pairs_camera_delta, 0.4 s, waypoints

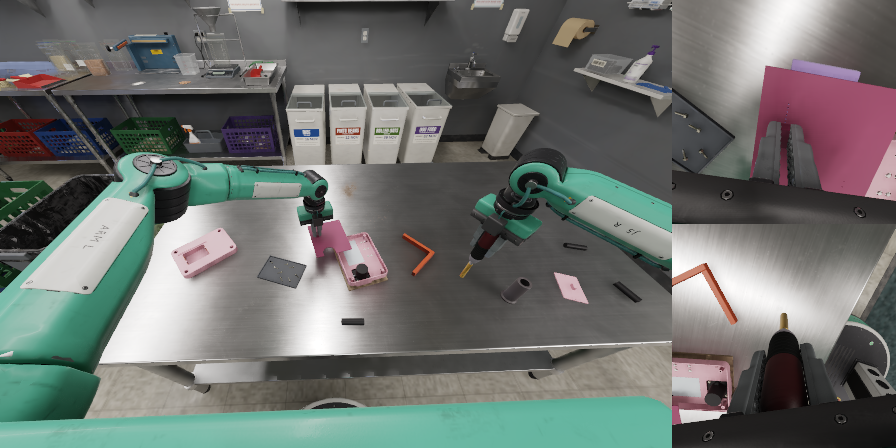R 357 55 557, 0 70 71, 53 61 -59, 30. L -68 31 820, 0 70 72, 96 -21 21, 7. Base. Camera 702, 0 -70 -72

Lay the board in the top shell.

R: position x=+0 y=-2 z=-1 rotation rx=+0.0 ry=+0.0 rz=+0.0 grip=-20 | L: position x=+106 y=+32 z=-42 rotation rx=+0.1 ry=+0.2 rz=-0.2 grip=-7 | base forward=+0 left=+0 turn_left=+0.0
